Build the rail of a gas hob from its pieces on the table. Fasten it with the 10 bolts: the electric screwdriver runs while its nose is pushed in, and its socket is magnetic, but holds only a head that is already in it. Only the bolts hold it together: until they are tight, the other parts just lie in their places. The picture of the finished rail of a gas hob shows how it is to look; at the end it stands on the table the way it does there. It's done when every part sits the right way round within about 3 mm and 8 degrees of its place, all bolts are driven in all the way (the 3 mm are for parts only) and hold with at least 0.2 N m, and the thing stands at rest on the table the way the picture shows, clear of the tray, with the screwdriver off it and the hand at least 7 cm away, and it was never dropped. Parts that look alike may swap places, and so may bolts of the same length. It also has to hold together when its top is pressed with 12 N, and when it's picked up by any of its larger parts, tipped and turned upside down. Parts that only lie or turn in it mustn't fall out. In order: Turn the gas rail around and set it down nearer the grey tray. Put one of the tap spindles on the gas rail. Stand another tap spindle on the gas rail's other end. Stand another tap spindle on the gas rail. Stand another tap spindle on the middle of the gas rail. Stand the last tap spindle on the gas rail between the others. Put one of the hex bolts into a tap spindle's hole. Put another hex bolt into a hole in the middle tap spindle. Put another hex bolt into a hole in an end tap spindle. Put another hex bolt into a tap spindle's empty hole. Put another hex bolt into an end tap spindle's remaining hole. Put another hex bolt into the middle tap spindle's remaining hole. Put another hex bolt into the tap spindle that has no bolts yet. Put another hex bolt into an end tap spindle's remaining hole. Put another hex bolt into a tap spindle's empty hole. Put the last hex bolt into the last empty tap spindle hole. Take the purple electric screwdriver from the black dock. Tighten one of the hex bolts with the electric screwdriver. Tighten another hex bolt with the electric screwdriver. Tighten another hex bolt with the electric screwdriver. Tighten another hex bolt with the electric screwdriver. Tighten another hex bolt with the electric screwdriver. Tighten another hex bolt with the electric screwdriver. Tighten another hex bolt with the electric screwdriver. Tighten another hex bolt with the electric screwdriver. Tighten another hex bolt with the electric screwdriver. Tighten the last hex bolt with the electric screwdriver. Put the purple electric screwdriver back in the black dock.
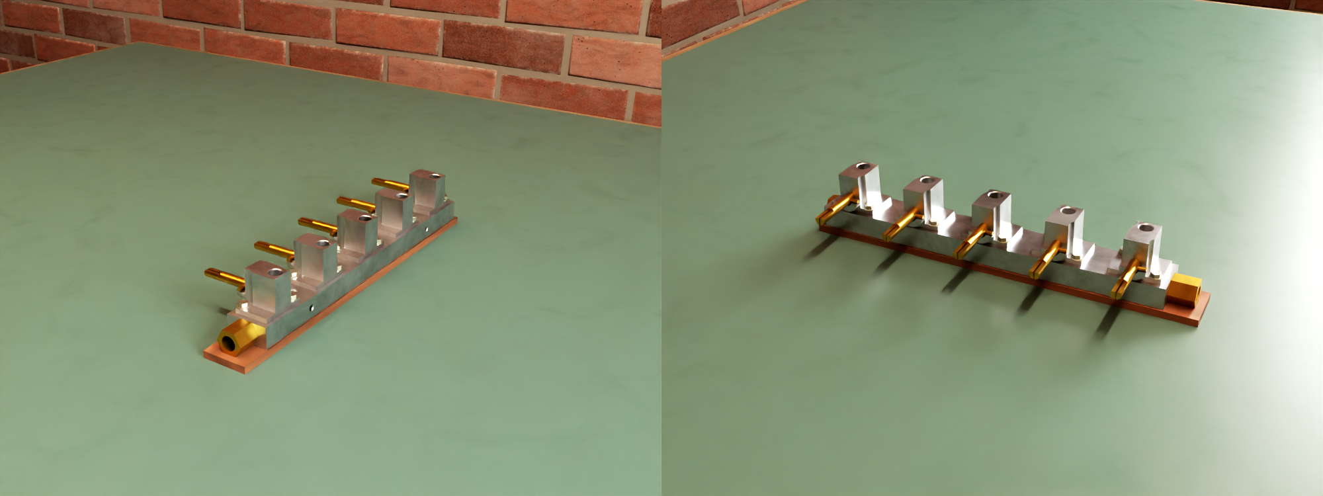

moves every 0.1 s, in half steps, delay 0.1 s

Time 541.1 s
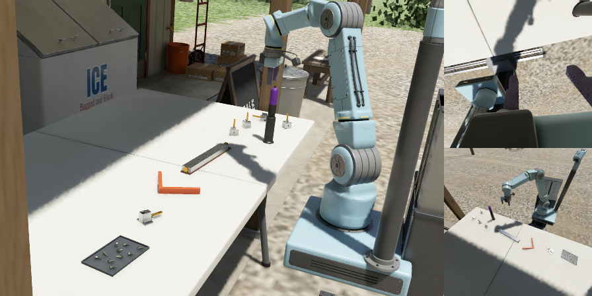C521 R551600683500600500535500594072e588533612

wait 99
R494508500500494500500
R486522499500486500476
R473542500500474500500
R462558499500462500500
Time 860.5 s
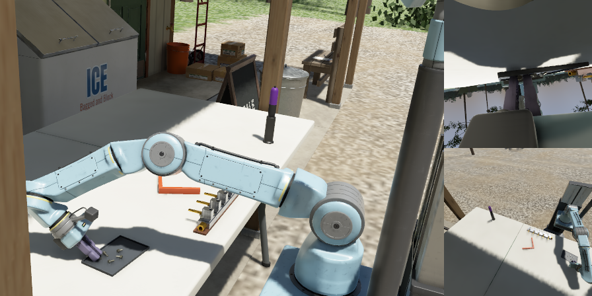C521 R440676510572569493509500600008e478607517

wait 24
R501488501
R501472501e507480507
R511458512507504502500
R524452527515508505500
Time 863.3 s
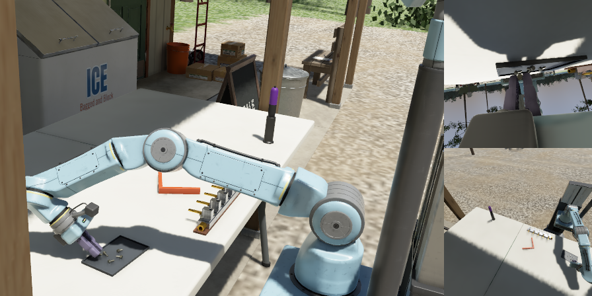C521 R441672510571570493510500600008e479605518

R536450540522512507500
R541452549527516506500
R547458555531520507500
R549462558536522510500
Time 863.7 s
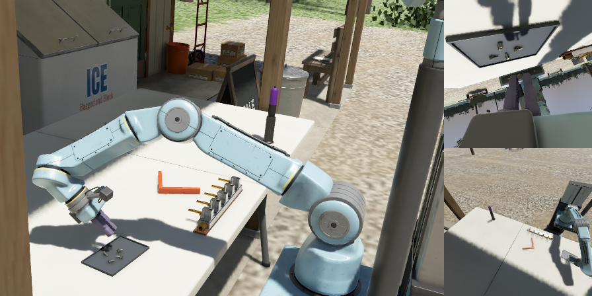C521 R449662519568573499520483596008e485589524

R552468558539524513500e552424528
R554476557540526515500
R554486557542528516500
R554492554542530516500
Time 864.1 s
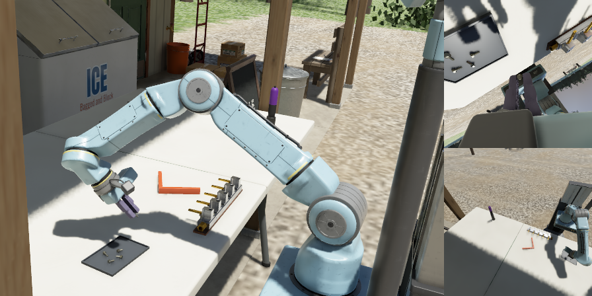C521 R460656532560579509541460582008e496572530

R551498554540530518500
R549500555540532521500
R548498554540532523500
R548498554537532523500e541460504
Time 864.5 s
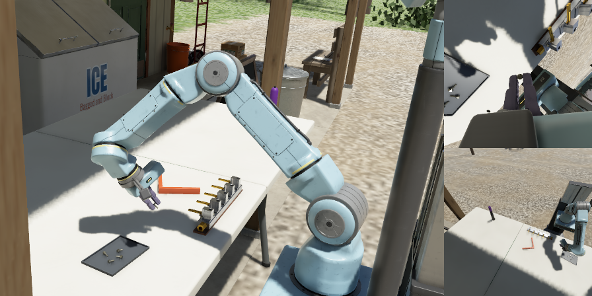C521 R471655544552583521564446555008e505561531

R548498554537532523500
R548498554537532526500
R548498551535532527500
R554498554534532529500
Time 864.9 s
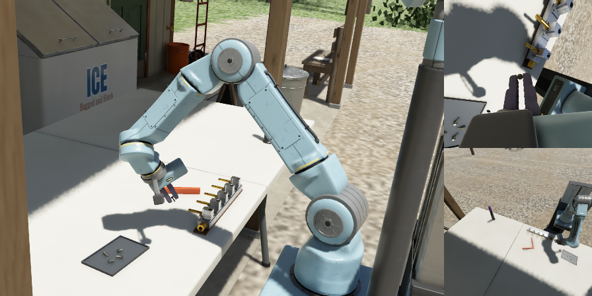C521 R482655555542584533583449523008e514553531

R555502558532532530500e537474502
R555506558531532529500
R555508561530532530500
R555508561528530531500
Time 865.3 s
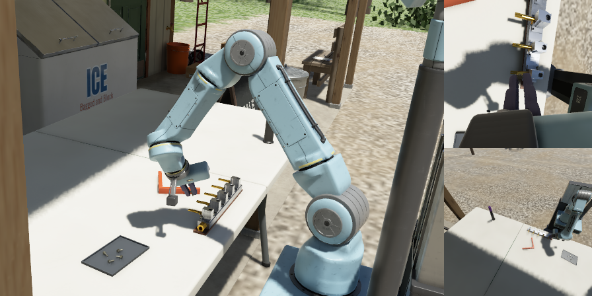C521 R494656568533584544594467491008e521547531

R556510562527528530500
R555516561523526528500
R548520554520522525500
R537524542515516519500e497510521
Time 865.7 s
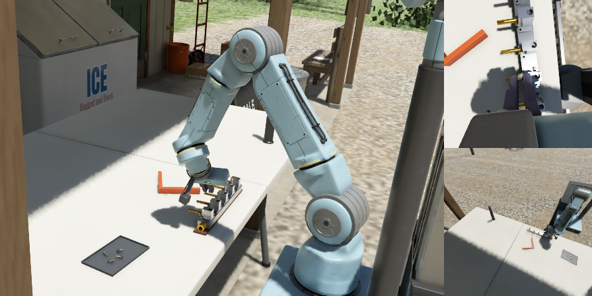C521 R505659581525581553594492468008e524545532

R521528527508510512500
R512530516
R503524506
R501518504
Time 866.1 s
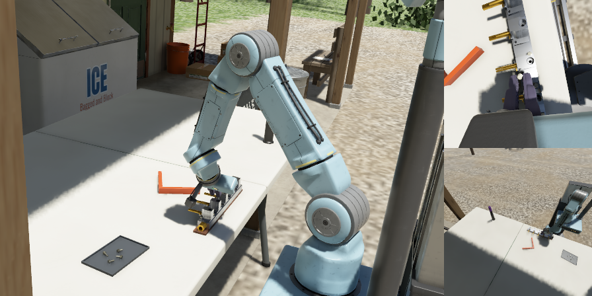C521 R510665587522580556593501462008e523548536

R501514504
R503510503
R501506501
hold
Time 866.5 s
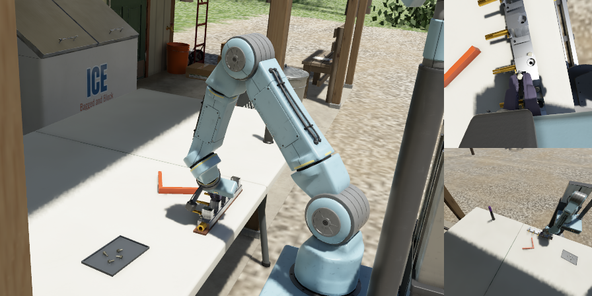C521 R510668587522580556593501462008e520551538

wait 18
R501502499
R501506499
R501508501
R501508501
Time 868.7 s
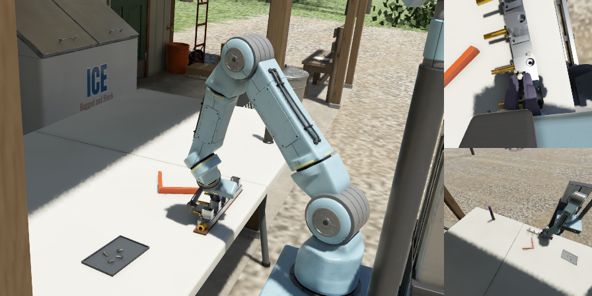C521 R510668587522580556592501462008e520551538

hold
hold
hold
hold
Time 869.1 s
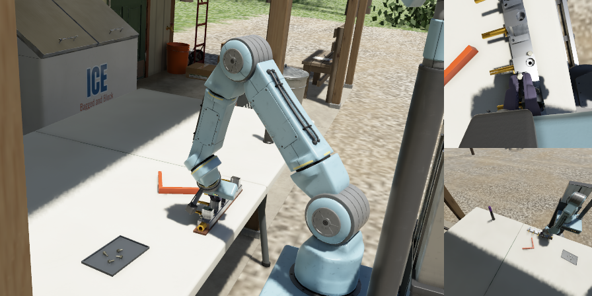C521 R510669587522580556593501462008e519552539

hold
hold
hold
hold
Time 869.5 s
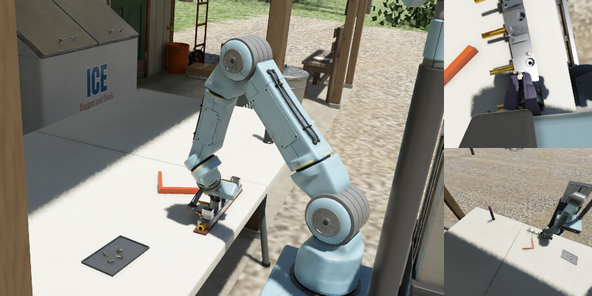C521 R510669587522580556593501462008e520552539

hold
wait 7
R500506500492500500500
R500510503482500500500
R500508503484500501500
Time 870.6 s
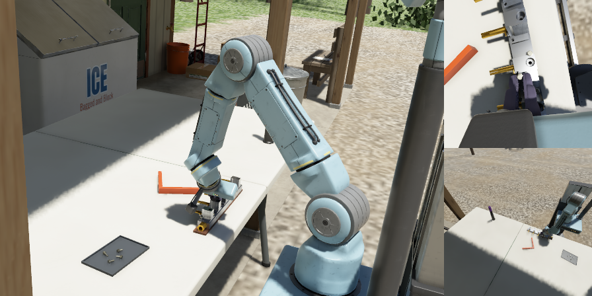C521 R510670587522581554593500462008e520552539

hold
hold
R500502500500500500514
hold
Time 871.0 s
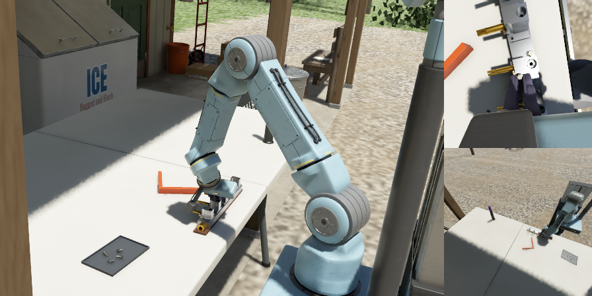C521 R510671588522585548593497462008e522552542

R500502500500500500505
hold
hold
hold
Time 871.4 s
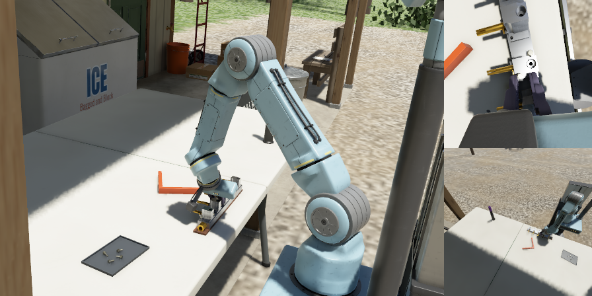C521 R510671587522585548593497462014e522552542

hold
R497500503
R494500503
hold
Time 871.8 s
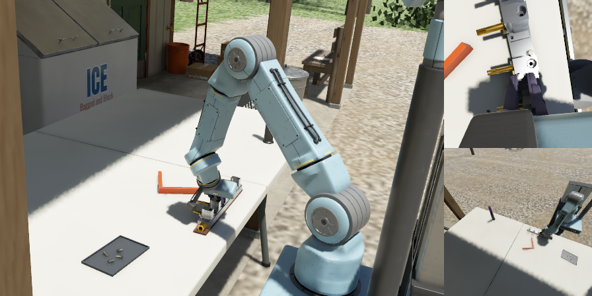C521 R510671588522585548593497462014e522552542

R499500501
hold
hold
hold
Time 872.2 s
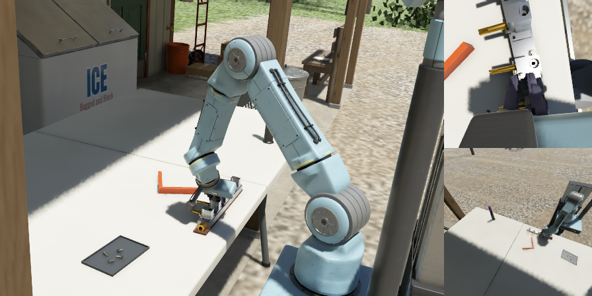C521 R510671588522585548593497462014e522552542

hold
hold
hold
hold
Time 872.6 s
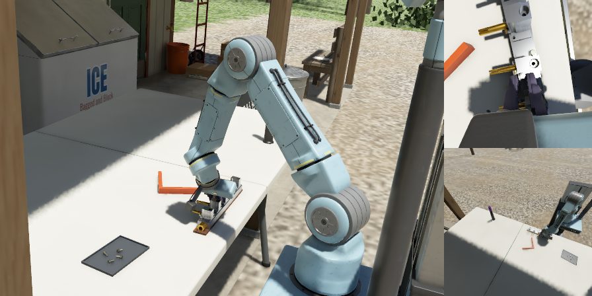C521 R510671588522585548593497462014e522552542

hold
hold
hold
hold
hold
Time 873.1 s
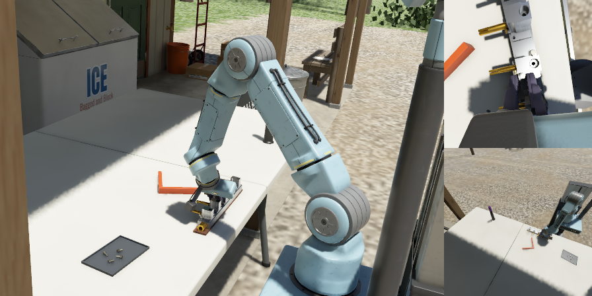C521 R510671588522585548593497462014e522552542

hold
hold
hold
hold
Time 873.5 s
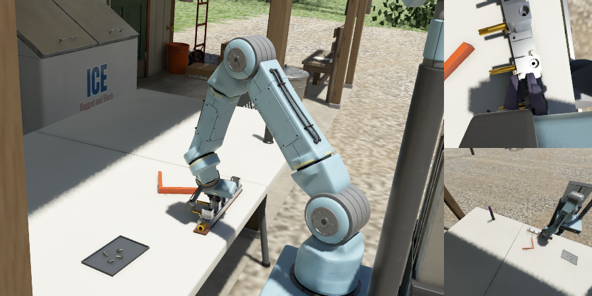C521 R510671588522585548593497462014e522552542

hold
hold
hold
hold
hold
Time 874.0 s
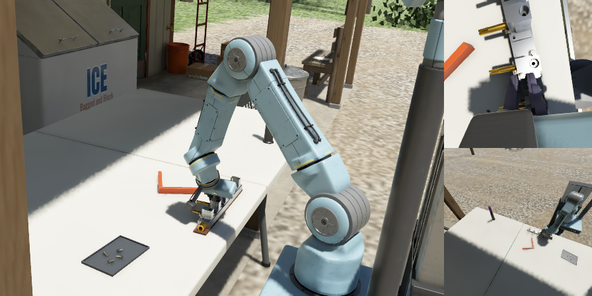C521 R510671588522585548593497462014e522552542

hold
hold
hold
hold
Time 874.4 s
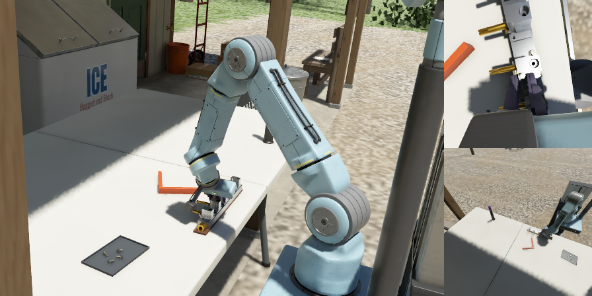C521 R510671588522585548593497462014e522552542

hold
hold
hold
hold
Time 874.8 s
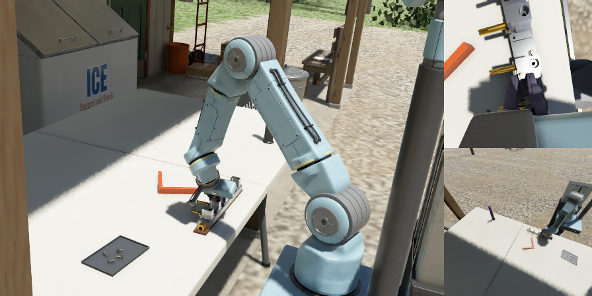C521 R510671588522585548593497462014e522552542

hold
hold
hold
hold
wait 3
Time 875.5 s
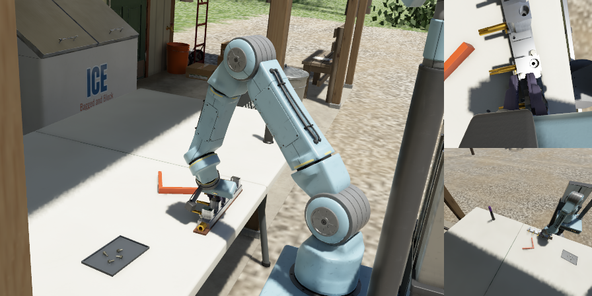C521 R510671588522585548593497462014e522552542

hold
hold
hold
hold
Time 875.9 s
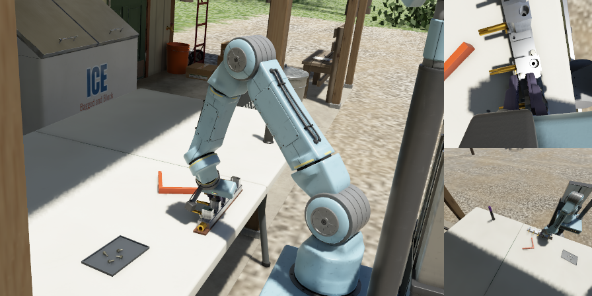C521 R510671588522585548593497462014e522552542

hold
hold
hold
hold
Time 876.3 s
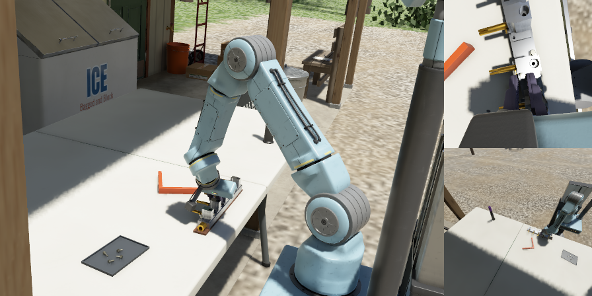C521 R510671588522585548593497462014e522552542

R499498499
R497486494
R496472487
R494466484499500499500
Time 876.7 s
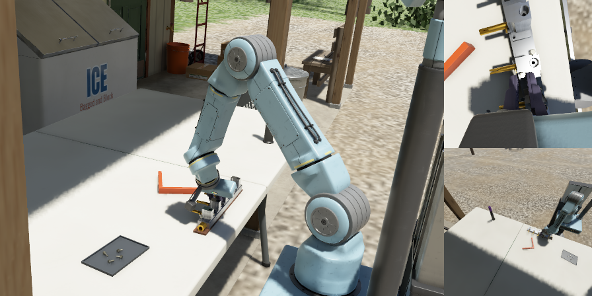C521 R509670587522585548593497462014e522551541

R491468481497496497500
R486474478498490491500
R480484475498482489500
R473488473497478484500
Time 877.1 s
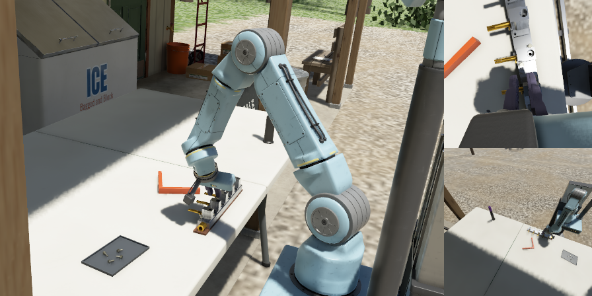C521 R507663583523585548594494466014e526547537

R472488472494474481500
R471488467493470480500
R472490466493468477500
R469490463493466474500
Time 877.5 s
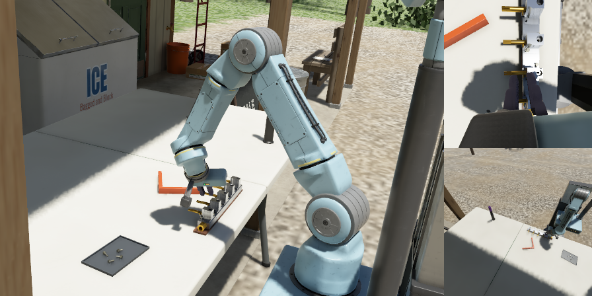C521 R502660577525584549597480485014e524546533

R467492463492464473500
R467492463492460473500
R468494461490458471500
R470496460489458467500
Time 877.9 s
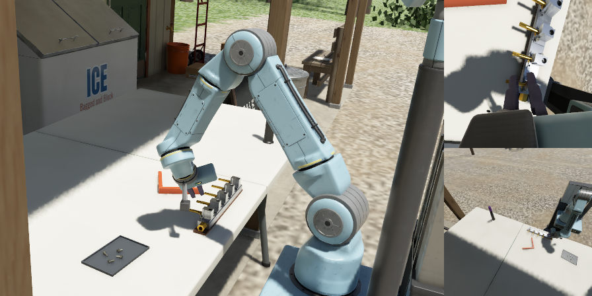C521 R495658569527581551591461513014e521547529

R468498461489458467500
R468498461489458467500
R469500463488458465500e479514492
R469500463486460467500
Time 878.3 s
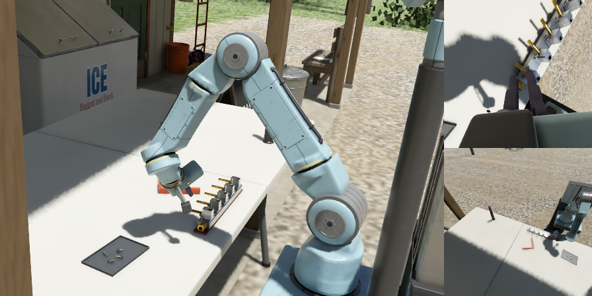C521 R488657560530579554570443543014e516548525

R469500466486460467500
R469500466486460467500
R466500466486460464500
R468500467486460464500
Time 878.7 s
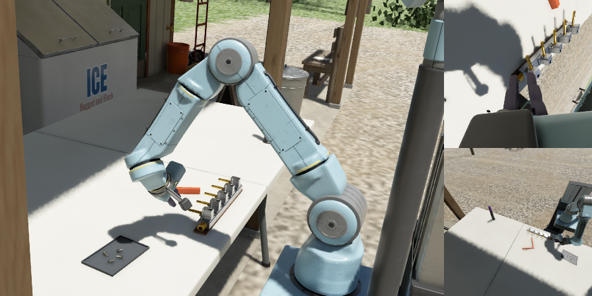C521 R481657552533576556537435566014e511552523

R469502466485460465500
R469500466485460465500
R469500466485462465500
R469504463484462464500
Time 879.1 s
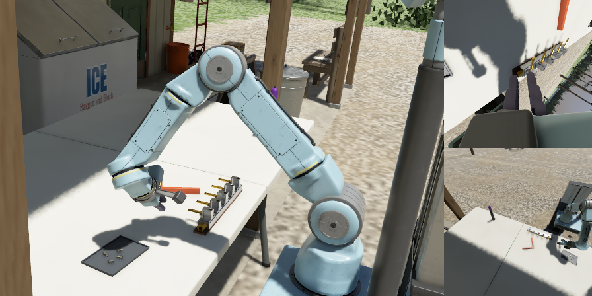C521 R474657545536573558498438579014e506555519

R469506463484462464500
R468508461484462464500
R465510461484464464500
R464514460485466465500
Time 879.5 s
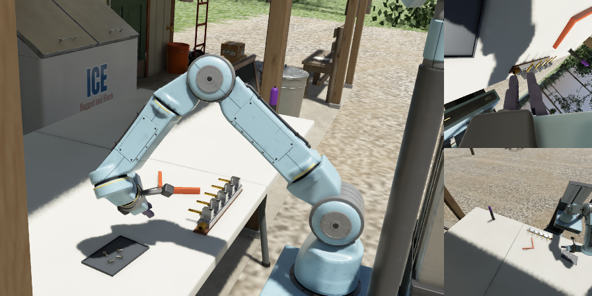C521 R467658537539570560460454579014e500560514

R463520458483466467500
R464526457483468467500e466544483
R465528459485470468500
R468528461486474472500
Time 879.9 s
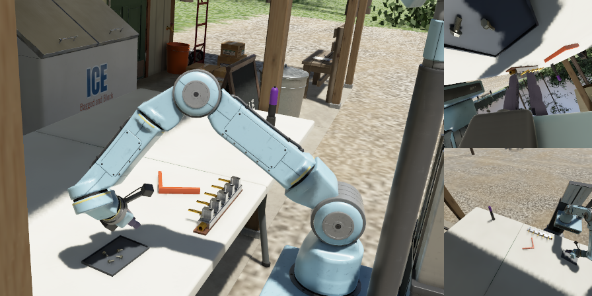C521 R460662528542567562432478570014e493569509

R473526467487478477500
R480526478491484484500
R488524487495490488500
R493522493
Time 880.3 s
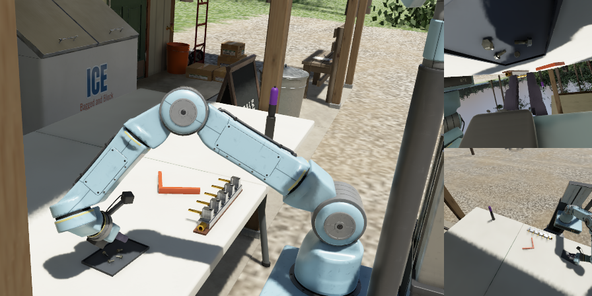C521 R454668521543565563419497559014e487577505

R497520497499498499500
R500514500
R501508501
hold
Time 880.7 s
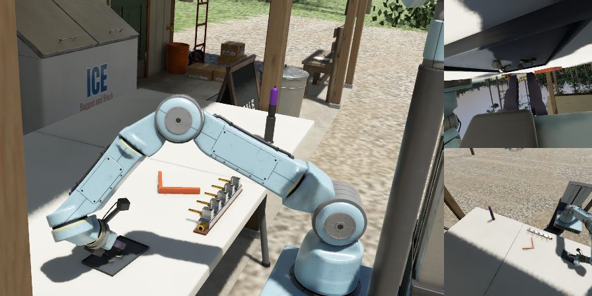C521 R453672520543565563418500557014e485581504

hold
hold
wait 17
R500506500500502500500
R500514500500506500500
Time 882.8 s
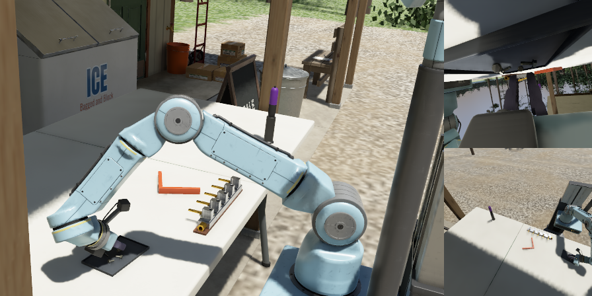C521 R453673520543565563418500557014e485581504

R500516500500508500500
R499510501
R496506501
hold
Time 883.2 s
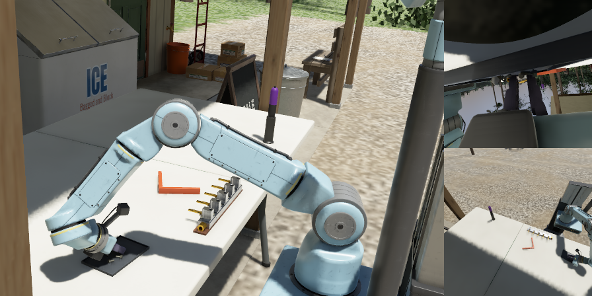C521 R453675520546565561420500560014e484583504

hold
R500500500500500500486
hold
hold
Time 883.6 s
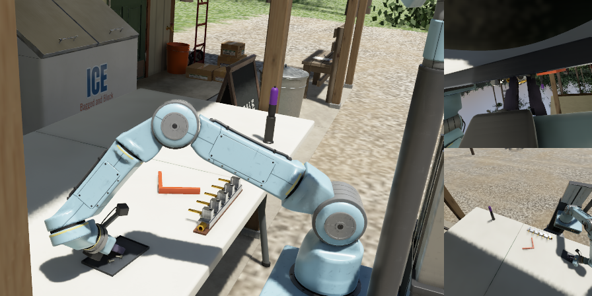C521 R453676520546565561420500560009e484584504

hold
hold
hold
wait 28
R501488501
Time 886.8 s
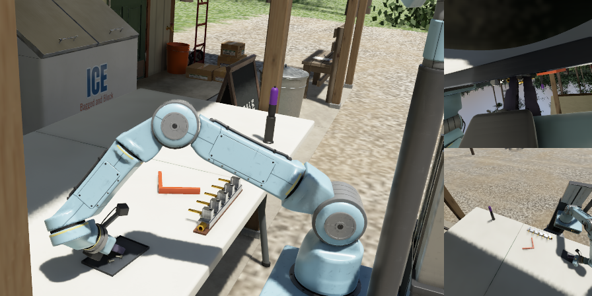C521 R453676520546565561420500560008e484584504

R503472506
R512462516496500501500
R523460528490500504500
R535460541487500506500
